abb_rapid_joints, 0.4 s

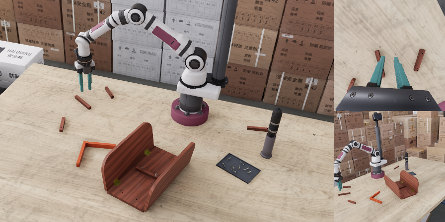R joints 87 52 78 -15 58 -144, 27 -488 51, 0 0 -100, -66 75 0, 26. Camera 1606 226 1195, -79 -16 -59, -25 97 7
MoveAbsJ [86.9,51.9,78.2,-15.4,58.2,-144.3], vmax, fine, tool0;
g_MoveTo 26.1;

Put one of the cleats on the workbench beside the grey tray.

MoveAbsJ [92.7,41.8,98.0,-12.6,46.7,-145.9], vmax, fine, tool0;
